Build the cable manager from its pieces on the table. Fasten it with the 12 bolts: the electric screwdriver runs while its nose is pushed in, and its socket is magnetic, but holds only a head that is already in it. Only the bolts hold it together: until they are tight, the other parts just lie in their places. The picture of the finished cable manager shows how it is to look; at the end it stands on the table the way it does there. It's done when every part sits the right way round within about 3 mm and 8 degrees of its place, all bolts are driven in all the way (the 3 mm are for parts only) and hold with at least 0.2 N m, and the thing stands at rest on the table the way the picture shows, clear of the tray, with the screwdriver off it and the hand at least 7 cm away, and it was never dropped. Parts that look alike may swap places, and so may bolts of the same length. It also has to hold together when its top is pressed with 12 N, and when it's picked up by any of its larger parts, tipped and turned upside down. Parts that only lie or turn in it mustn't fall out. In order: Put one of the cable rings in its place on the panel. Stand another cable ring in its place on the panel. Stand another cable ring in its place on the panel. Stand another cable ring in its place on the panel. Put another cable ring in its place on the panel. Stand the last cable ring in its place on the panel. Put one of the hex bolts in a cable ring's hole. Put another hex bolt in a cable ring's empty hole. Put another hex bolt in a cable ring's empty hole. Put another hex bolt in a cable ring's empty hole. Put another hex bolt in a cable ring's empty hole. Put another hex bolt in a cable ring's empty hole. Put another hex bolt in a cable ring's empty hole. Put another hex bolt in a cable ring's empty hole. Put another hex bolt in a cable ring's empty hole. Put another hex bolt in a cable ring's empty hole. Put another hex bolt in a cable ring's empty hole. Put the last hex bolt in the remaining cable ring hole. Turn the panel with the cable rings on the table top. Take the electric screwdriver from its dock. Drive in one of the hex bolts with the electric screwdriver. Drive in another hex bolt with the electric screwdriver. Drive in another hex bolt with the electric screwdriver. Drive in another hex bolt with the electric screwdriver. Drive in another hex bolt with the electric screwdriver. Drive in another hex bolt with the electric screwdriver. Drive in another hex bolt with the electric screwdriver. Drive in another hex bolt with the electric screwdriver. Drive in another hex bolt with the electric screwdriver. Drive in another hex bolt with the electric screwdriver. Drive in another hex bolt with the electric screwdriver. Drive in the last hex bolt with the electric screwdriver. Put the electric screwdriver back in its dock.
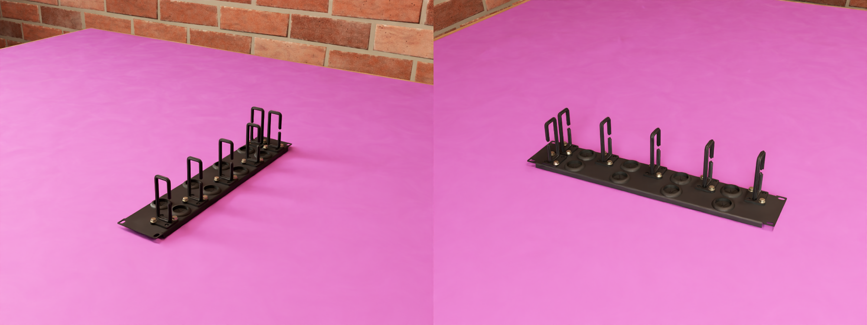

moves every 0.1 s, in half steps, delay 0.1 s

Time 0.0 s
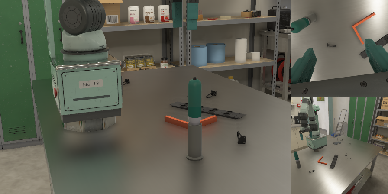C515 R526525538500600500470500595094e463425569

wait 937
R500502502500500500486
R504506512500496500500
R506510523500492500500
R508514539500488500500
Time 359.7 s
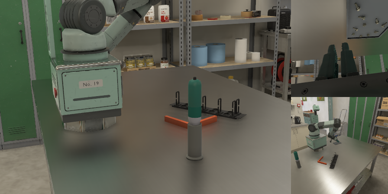C515 R447596685500567574401509491012e505495645

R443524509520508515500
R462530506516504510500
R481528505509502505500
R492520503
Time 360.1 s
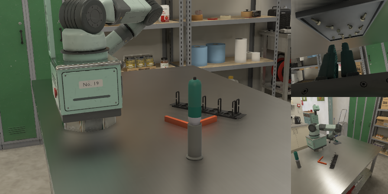C515 R436601687498556583400500497012e499517652

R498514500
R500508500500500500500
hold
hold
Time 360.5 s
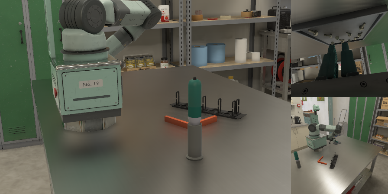C515 R436603687498556583400500498012e499519653

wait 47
R500502502
R500508502
R500512502
R500512502
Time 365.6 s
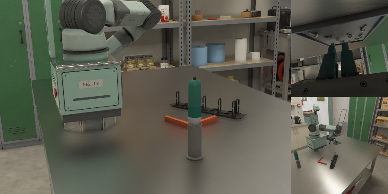C515 R436605687498556583400500498012e499520653

R500510500
R500508500
R500506500
hold
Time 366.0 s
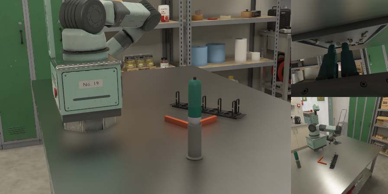C515 R436606687498556583400500498012e498521653

hold
R502500500500500500488
hold
R500500500
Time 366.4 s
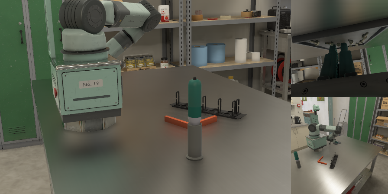C515 R436607687498556583400500498006e499521653

hold
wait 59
R500496500
R502490500e507496495
R502476498
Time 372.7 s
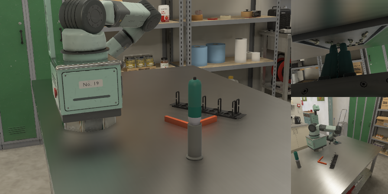C515 R436606687498556583400500498006e499521652

R500460498
R500442498
R500426500
R508422501498500498500e512422484
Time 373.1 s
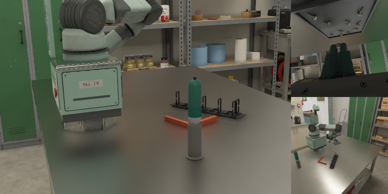C515 R436594687498556583400500498006e500511651

R520428501493498495500
R542446500488494490500
R564464494484492486500
R581482490477490483500e530392429
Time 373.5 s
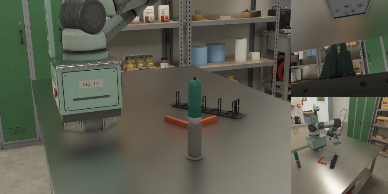C515 R443583686499561579400505495006e503495647

R591496488471488482500
R596504479471486482500
R602504466471486482500
R594504455473486484500
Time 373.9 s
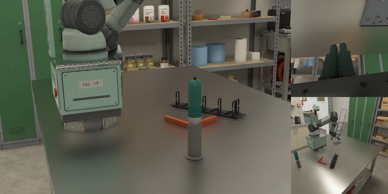C515 R465582681501577563403517481006e507469628

R592506452474486486500
R591508448474484486500
R587508444474484486500e482456464
R583508437472484488500
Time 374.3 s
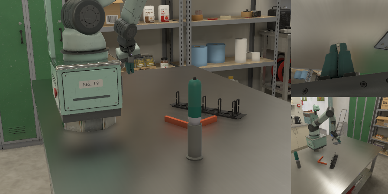C515 R485583670504588548408522466006e504457618

R577510432472484488500
R569508423472484488500
R562504416472484490500
R560504416472482490500
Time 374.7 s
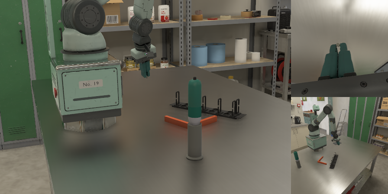C515 R498584656506595532414521453006e501452615

R560506418470482490500
R567508421471482492500
R574508428471480492500
R579508433469480495500
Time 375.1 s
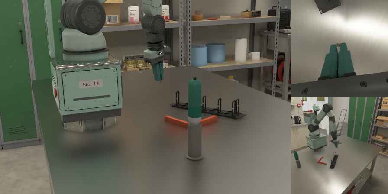C515 R514586637509599511424513436006e495449617

R584508439469480495500
R577518450473484496500
R568532457477486495500
R550548468485490496500
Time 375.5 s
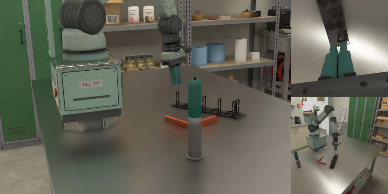C515 R531590626511599492433501426006e497455623

R533562477492494499500
R518562487496496499500
R511554492
R508538497
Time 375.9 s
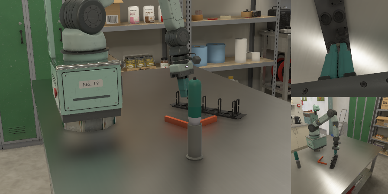C515 R536602622512599488436499423006e505466628

R504526497
R500512500
hold
hold
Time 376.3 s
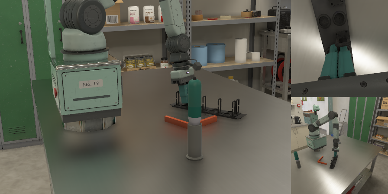C515 R536605622512599488436499423006e507469629

R500500500
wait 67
R502504498
R503508493
R501508496
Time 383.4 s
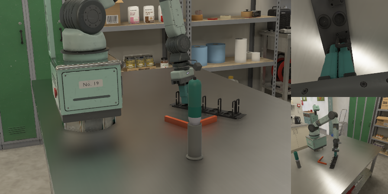C515 R537606621512599488436499423006e507469629

hold
R500502500
hold
R500502498
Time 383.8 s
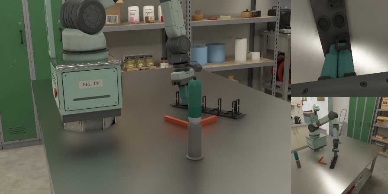C515 R537607621513599488436499423006e507470629

hold
R502502498
R502502498
R502502498
R501502496
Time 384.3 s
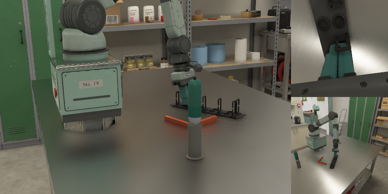C515 R537607621512599488436499423006e508470628

hold
hold
hold
R500502500
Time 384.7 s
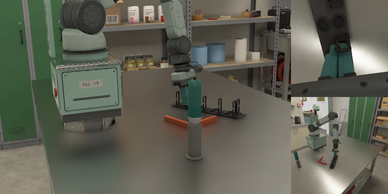C515 R537607620512599488436499423006e508470628

R498502500
R498502502
hold
hold
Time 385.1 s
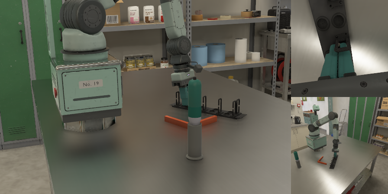C515 R537607620513598488436499423006e508471629

R500500500
hold
hold
hold
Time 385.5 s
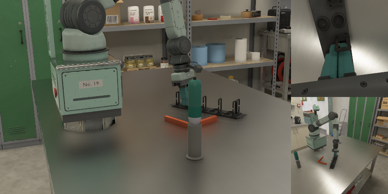C515 R537607620513599488436499423006e508471629

hold
hold
hold
hold
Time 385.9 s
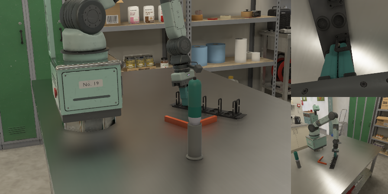C515 R537607620513599488436499423006e508471629

hold
hold
hold
hold
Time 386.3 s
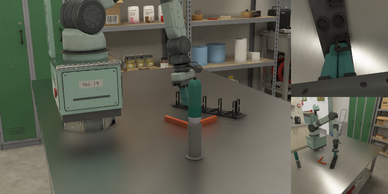C515 R537607620513599488436499423006e508471629

hold
hold
hold
hold
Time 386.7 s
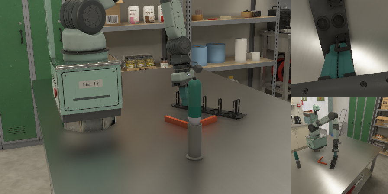C515 R537607620513599488436499423006e508471629

hold
hold
hold
hold
